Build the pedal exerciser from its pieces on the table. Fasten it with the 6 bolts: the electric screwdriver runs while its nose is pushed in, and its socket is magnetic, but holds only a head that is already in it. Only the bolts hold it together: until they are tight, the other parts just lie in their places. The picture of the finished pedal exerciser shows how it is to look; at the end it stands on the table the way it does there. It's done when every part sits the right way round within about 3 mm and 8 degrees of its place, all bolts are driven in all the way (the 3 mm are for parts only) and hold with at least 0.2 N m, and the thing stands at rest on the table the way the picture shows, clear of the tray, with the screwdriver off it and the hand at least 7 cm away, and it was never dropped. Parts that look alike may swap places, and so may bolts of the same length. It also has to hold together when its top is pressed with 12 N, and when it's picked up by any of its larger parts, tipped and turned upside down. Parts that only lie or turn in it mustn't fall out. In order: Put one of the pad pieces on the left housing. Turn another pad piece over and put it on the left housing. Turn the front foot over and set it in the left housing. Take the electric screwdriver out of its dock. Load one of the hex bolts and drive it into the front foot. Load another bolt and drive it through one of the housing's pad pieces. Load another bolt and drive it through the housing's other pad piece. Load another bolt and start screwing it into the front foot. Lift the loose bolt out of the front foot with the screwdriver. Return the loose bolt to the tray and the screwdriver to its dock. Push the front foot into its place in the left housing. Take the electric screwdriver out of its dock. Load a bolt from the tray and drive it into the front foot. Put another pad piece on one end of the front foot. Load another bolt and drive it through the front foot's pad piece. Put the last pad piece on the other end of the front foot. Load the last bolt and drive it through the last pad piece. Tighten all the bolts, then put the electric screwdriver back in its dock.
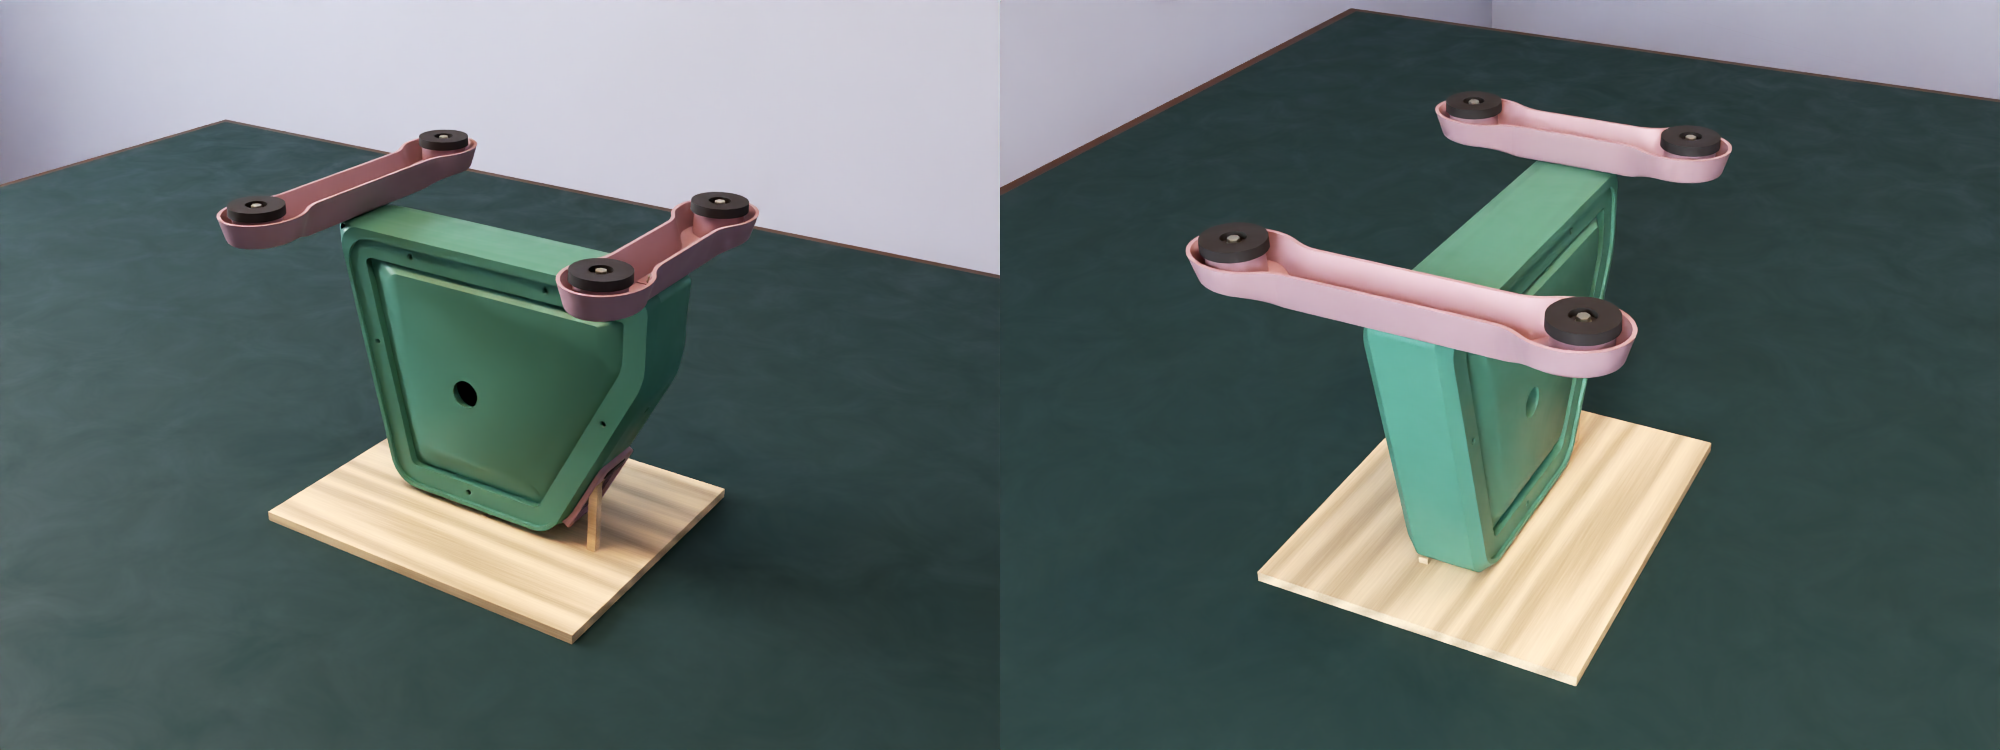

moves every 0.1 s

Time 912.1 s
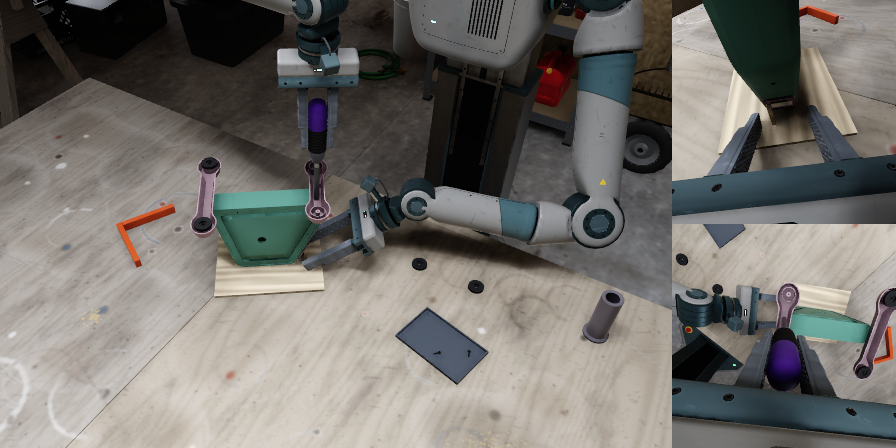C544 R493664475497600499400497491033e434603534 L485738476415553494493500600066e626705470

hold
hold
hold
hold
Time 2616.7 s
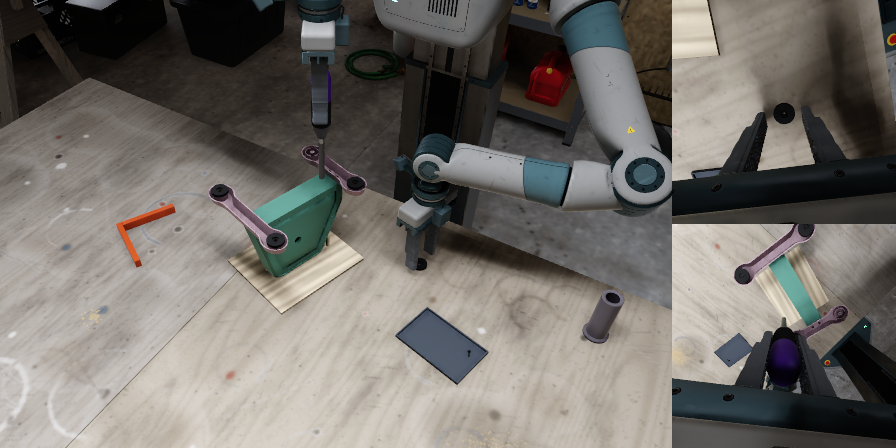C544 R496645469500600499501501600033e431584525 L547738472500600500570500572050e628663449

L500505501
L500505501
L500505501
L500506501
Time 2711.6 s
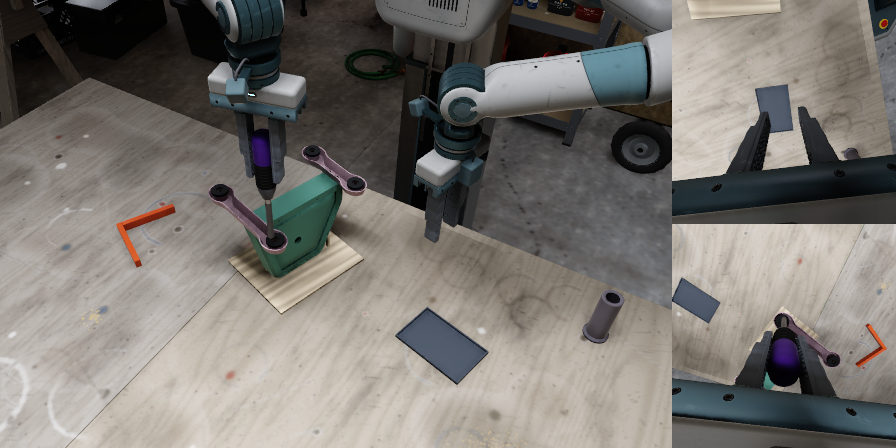C544 R475653438499600500405499531033e440585516 L547683439500600501570499572040e629593434

R504509511
R503508509
R502506507
hold
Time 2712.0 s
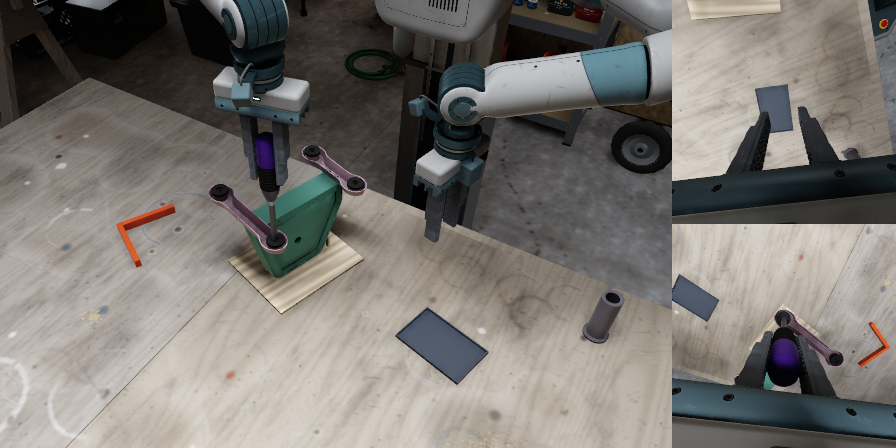C544 R476656441499600500405499531033e438586517 L547683439500600500570500572040e629593434

hold
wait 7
R500498501
hold
R500497501
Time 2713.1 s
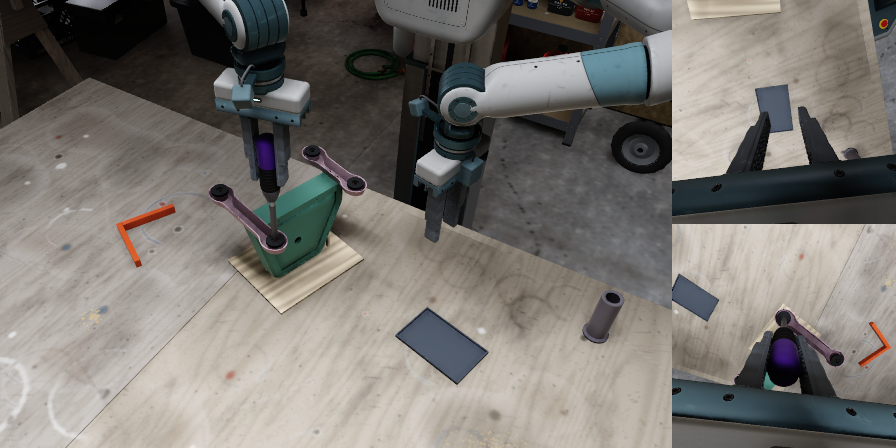C544 R476656441499600500405499531033e438586517 L547683439500600501570499572040e629593434

hold
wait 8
R500499502
R500501501
R500503501
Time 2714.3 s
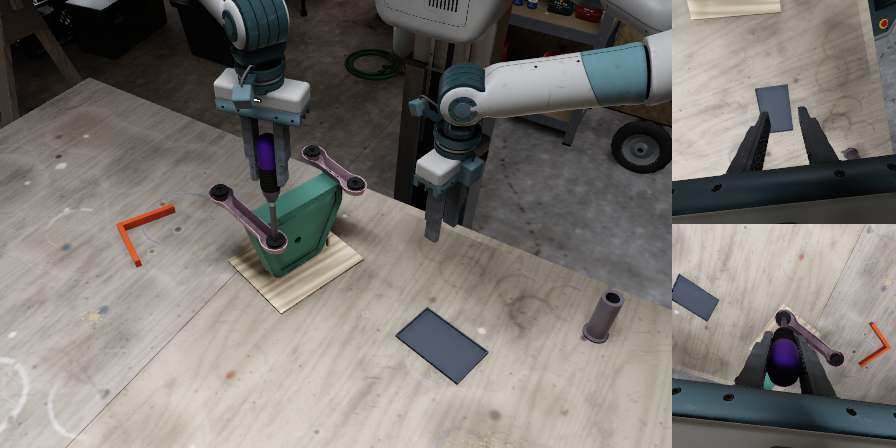C544 R476656440499600500405499531033e438586517 L547683439500600500570500572040e629593434

R500504501
R500504502
R500505502
R500506502
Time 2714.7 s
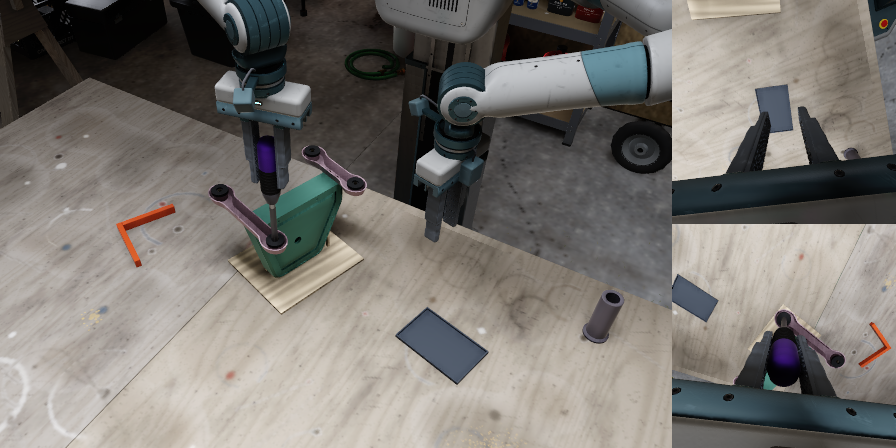C544 R476657440499600500405499531033e439587517 L547683439500600500570500572040e629593434

R500508502
hold
R500506502
hold
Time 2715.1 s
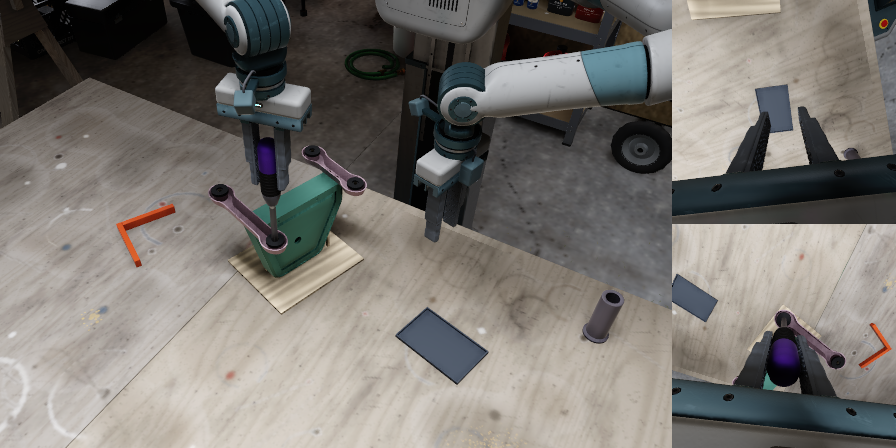C544 R476658440499600500405499531033e439587517 L547683439500600500570500572040e629593434

hold
hold
hold
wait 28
R502504502500500500500
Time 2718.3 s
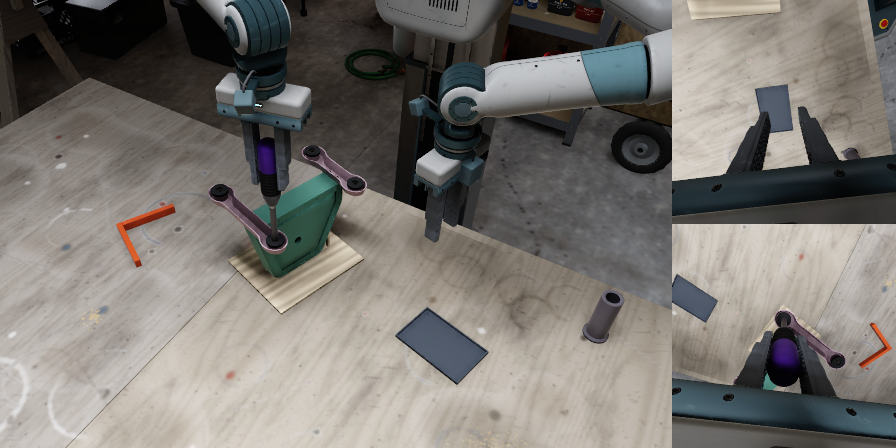C544 R476658440499600500405499531033e439587517 L547683439500600500570500572040e629593434

R506502501500500504500
R512501501500500510500
R518500501500500515500
R522501502500500519500
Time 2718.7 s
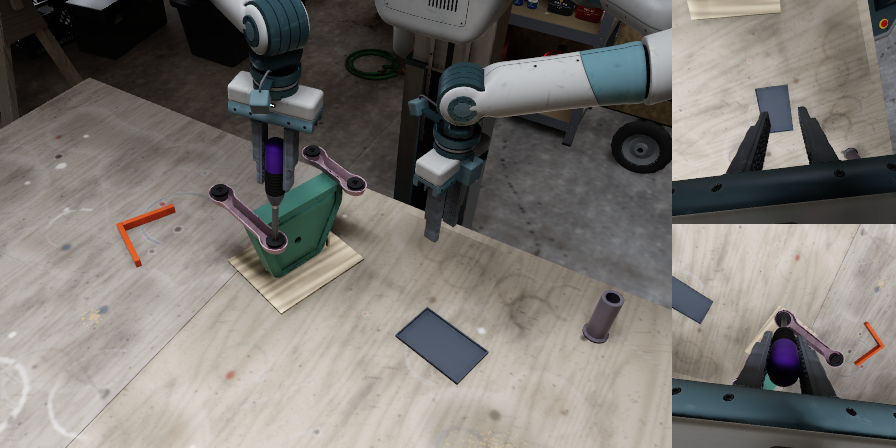C544 R479658440491600500405491531033e443585514 L547683439500600500570499572040e629593434

R524503501499500521500
R524505501499500521500
R521506501499500518500
R517505501499500515500
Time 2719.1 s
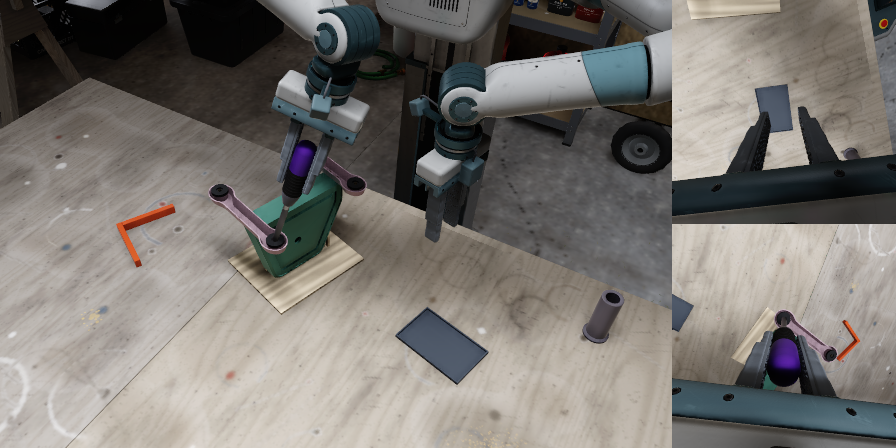C544 R486659440468595500410470531033e456581507 L547683439500600500570500572040e629593434

R510504501499500509500
hold
R501501501
hold
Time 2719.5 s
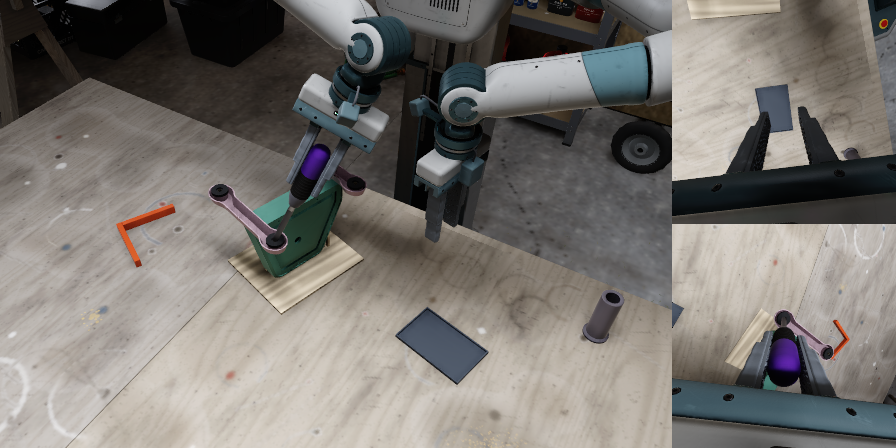C544 R489659440460592500413462531033e462581505 L547683439500600500570500572040e629593434

hold
hold
hold
hold
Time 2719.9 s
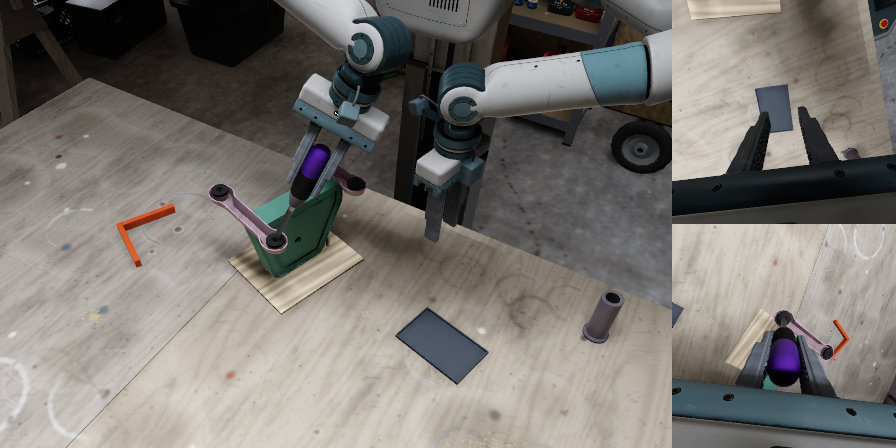C544 R489660440460592500413462531033e462581505 L547683439500600500570500572040e629593434

hold
hold
hold
hold
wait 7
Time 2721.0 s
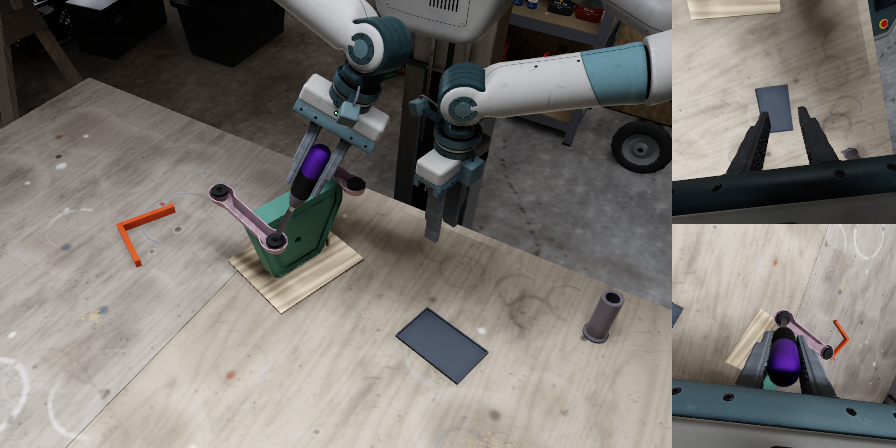C544 R489660440460592500413462531033e462581505 L547683439500600500570500572040e629593434

hold
hold
hold
hold
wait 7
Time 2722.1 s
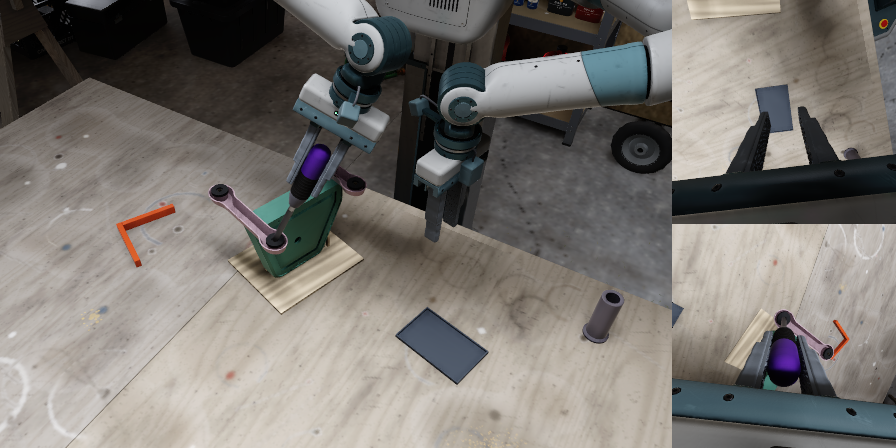C544 R489660440460592500413462531033e462581505 L547683439500600500570500572040e629593434

hold
hold
hold
hold
hold
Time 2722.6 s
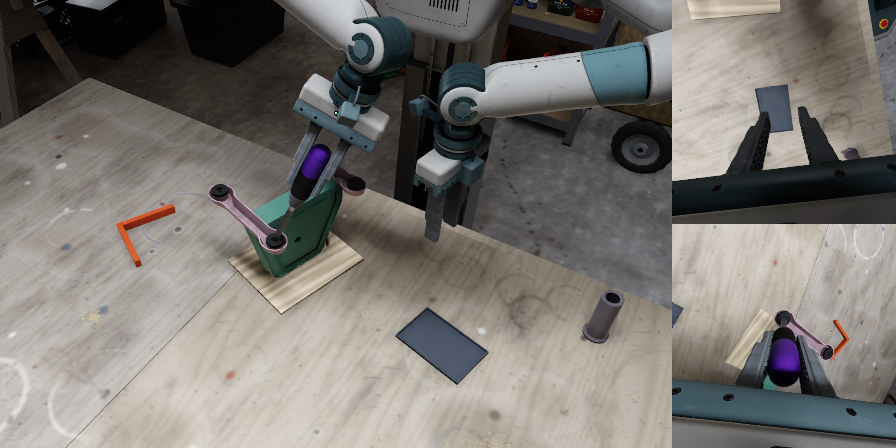C544 R489660440460592500413462531033e462581505 L547683439500600500570500572040e629593434

hold
hold
hold
hold
